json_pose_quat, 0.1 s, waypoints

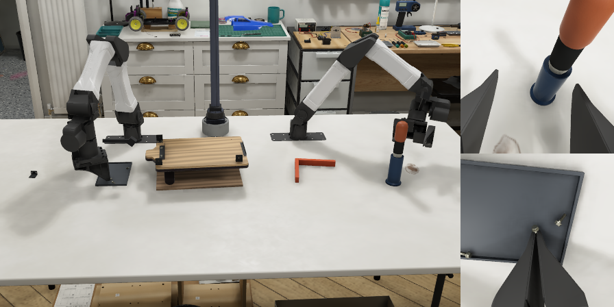R 369 -343 15, -1 4 -100, 96 29 0, 2. L 377 591 127, 79 -38 -47, -43 -90 0, 74. Camera 1876 -40 835, -90 5 -44, 5 100 0
{"right": {"position": [0.369, -0.343, 0.015], "rotation": [0.016, -0.595, -0.803, -0.014], "gripper": 0.002}, "left": {"position": [0.377, 0.591, 0.127], "rotation": [0.114, 0.837, -0.189, 0.501], "gripper": 0.074}}

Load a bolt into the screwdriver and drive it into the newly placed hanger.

{"right": {"rotation": [0.014, -0.595, -0.803, -0.012], "gripper": 0.000}, "left": {"position": [0.377, 0.590, 0.127], "rotation": [0.115, 0.839, -0.194, 0.495]}}
